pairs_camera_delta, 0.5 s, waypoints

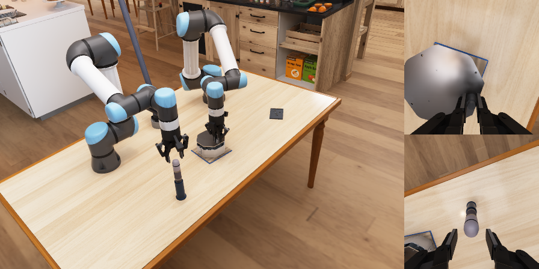R -113 87 1375, 8 82 57, -89 31 -32, 50. L 78 19 1675, 7 82 57, 84 26 -47, 16. Camera 1093, -8 -81 -58

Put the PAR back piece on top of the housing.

R: position x=+0 y=+0 z=+0 | L: position x=+1 y=+16 z=+8 rotation rx=-0.1 ry=+0.0 rz=+0.1 grip=-16
